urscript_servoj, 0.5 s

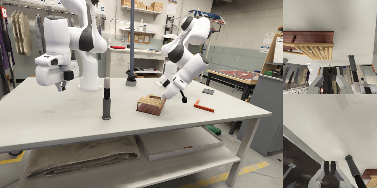R joints -30 12 14 129 -4 39 -66, 576 -506 171, 0 1 -100, -80 60 1, 3. L joints -6 45 37 99 11 52 -110, 599 0 121, -36 -45 -82, 79 -61 -1, 6. Camera 1292 -426 406, -87 36 -33, 35 93 10
servoj([-0.5188, 0.2162, 0.2417, 2.2529, -0.0768, 0.6837, -1.1522]) # right
rq_move(246) # right
servoj([-0.0968, 0.7783, 0.6469, 1.7272, 0.1975, 0.9099, -1.9267]) # left
rq_move(236) # left

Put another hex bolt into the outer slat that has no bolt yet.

servoj([-0.5171, 0.2163, 0.2410, 2.2528, -0.0821, 0.6838, -1.1492]) # right
rq_move(235) # right
servoj([-0.0960, 0.7886, 0.6501, 1.7215, 0.2001, 0.9063, -1.9301]) # left
rq_move(243) # left
